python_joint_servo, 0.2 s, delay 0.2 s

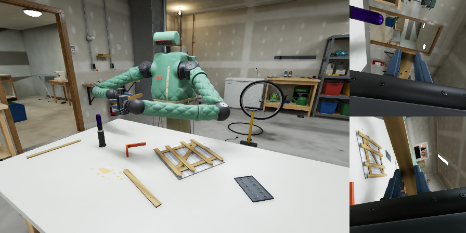R joints 51 56 -67 131 -37 22 15, 552 -12 300, 0 100 0, 0 0 100, 26. L joints 56 44 -62 105 -34 38 14, 748 5 299, -2 -100 -1, 0 -1 100, 26. Torso joints 678. Base. Camera 1441 839 539, -83 -47 -31, -49 87 0
right.servo_j([0.884, 0.982, -1.164, 2.285, -0.639, 0.378, 0.256])
right.gripper.move(0.026)
left.servo_j([0.977, 0.764, -1.089, 1.832, -0.601, 0.670, 0.247])
left.gripper.move(0.026)
torso.move(0.678)
base.move(0.000, 0.000, 0.000)

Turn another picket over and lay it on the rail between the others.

right.servo_j([0.878, 0.989, -1.155, 2.285, -0.633, 0.385, 0.253])
right.gripper.move(0.038)
left.servo_j([0.977, 0.764, -1.089, 1.832, -0.602, 0.670, 0.247])
left.gripper.move(0.000)
